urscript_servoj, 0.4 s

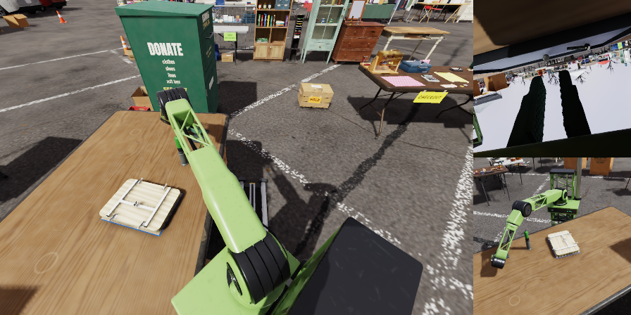R joints 15 73 59 -43 100 -34, 891 -386 32, -76 -51 -41, 55 -83 0, 18. Torso joints 626. Base. Camera -2 138 790, 51 -49 -71, -70 -72 0
servoj([0.2551, 1.2755, 1.0244, -0.7586, 1.7515, -0.6015])
rq_move(210)
set_torso([0.626])
set_base([0.000, 0.000, 0.0000])

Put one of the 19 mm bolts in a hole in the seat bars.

servoj([0.2564, 1.2971, 1.0060, -0.7498, 1.7556, -0.5935])
rq_move(222)
